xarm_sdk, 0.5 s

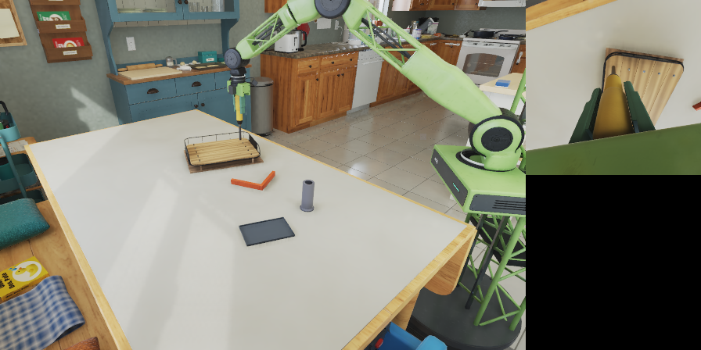R 990 -300 171, 0 -2 -100, -77 64 -1, 34. Base. Camera 638 1105 600, 15 -87 -47, -99 -17 -1
arm.set_servo_cartesian([990.4, -300.1, 171.0, -179.2, -0.6, -129.5])
arm.set_gripper_position(281)
base.move(0.0, 0.0, 0.0)

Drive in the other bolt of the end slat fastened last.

arm.set_servo_cartesian([990.3, -299.7, 163.0, -179.5, -0.3, -129.4])
arm.set_gripper_position(3)
base.move(0.1, -0.1, 0.0)
